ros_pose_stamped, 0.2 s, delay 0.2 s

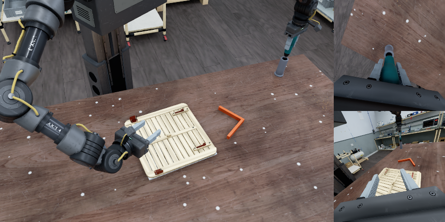R 432 -252 217, -9 97 -23, 100 9 0, 59. L 561 599 184, 0 -1 -100, -20 -98 1, 34. Base. Camera 893 -689 1007, -44 51 -74, 75 67 1
right_pose: {position: {x: 0.4316, y: -0.2517, z: 0.2170}, orientation: {x: -0.528, y: -0.579, z: -0.420, w: 0.457}}
right_gripper: {position: 0.0595}
left_pose: {position: {x: 0.5606, y: 0.5995, z: 0.1839}, orientation: {x: 0.995, y: -0.099, z: -0.001, w: 0.003}}
left_gripper: {position: 0.0344}
base: {forward: 0.0000, left: 0.0000, turn_left: 0.000}

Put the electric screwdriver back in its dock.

right_pose: {position: {x: 0.4313, y: -0.2521, z: 0.2170}, orientation: {x: -0.528, y: -0.579, z: -0.421, w: 0.458}}
left_pose: {position: {x: 0.5599, y: 0.6003, z: 0.1593}, orientation: {x: 0.995, y: -0.099, z: 0.000, w: 0.002}}
left_gripper: {position: 0.0004}
base: {forward: -0.0001, left: 0.0000, turn_left: 0.000}
